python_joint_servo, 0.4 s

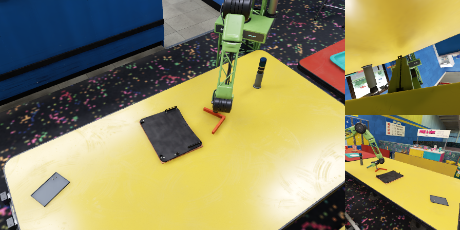R joints -12 61 94 -3 86 5, 699 121 791, -84 -24 -49, 22 -97 9, 0. Torso joints 630. Base. Camera 1944 439 1971, -60 -31 -73, -44 90 -3
arm.servo_j([-0.209, 1.062, 1.644, -0.058, 1.495, 0.079])
arm.gripper.move(0.000)
torso.move(0.630)
base.move(0.000, 0.000, 0.000)

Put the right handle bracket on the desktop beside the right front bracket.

arm.servo_j([-0.225, 1.004, 1.662, -0.222, 1.415, 0.281])
